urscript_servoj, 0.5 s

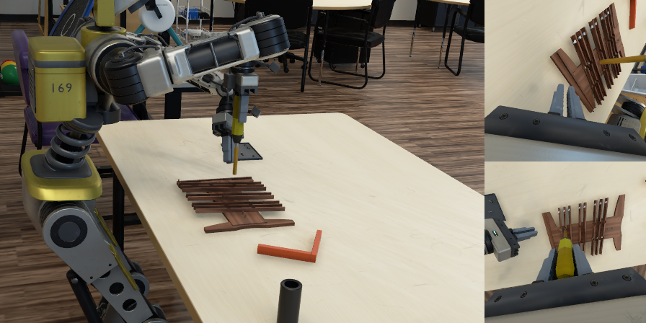R joints 109 12 -103 97 -73 79 81, 398 8 975, 1 -1 -100, 0 -100 1, 31. L joints 69 48 -92 92 -67 58 -20, 421 123 812, -16 -59 -79, -72 -48 50, 8. Torso joints 386. Base. Camera -263 -1587 1481, 37 86 -34, 93 -37 7
servoj([1.9086, 0.2141, -1.8064, 1.6928, -1.2765, 1.3800, 1.4134]) # right
rq_move(184) # right
servoj([1.2066, 0.8412, -1.5975, 1.6028, -1.1642, 1.0175, -0.3516]) # left
rq_move(236) # left
set_torso([0.386])
set_base([0.000, 0.000, 0.0000])

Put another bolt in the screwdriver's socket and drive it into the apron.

servoj([1.9075, 0.2145, -1.8072, 1.6944, -1.2780, 1.3783, 1.4151]) # right
rq_move(207) # right
servoj([1.3728, 0.8030, -1.7499, 1.5257, -1.2484, 1.0634, 0.5158]) # left
rq_move(234) # left
set_torso([0.388])
